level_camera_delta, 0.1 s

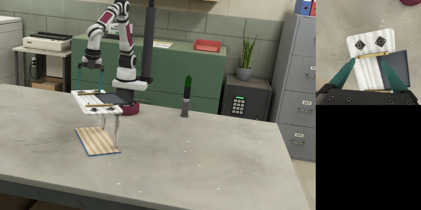R -266 444 1468, -8 100 -1, 99 8 15, 80. Camera 669, 3 32 95, 100 -9 0

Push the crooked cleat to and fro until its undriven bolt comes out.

R500502500500501500500
